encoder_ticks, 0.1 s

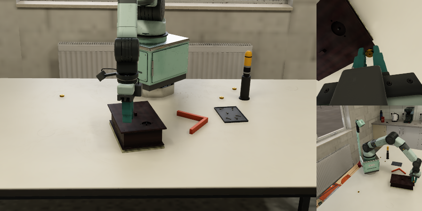R joints 59 56 10 80 -11 45 -82, 345 -491 125, 1 0 -100, 60 -80 0, 19. Camera 1314 -1418 710, -62 69 -38, 74 68 2
2723,2686,2161,2962,1918,2555,1113,19

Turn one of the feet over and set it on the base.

2727,2698,2156,2954,1919,2550,1116,14
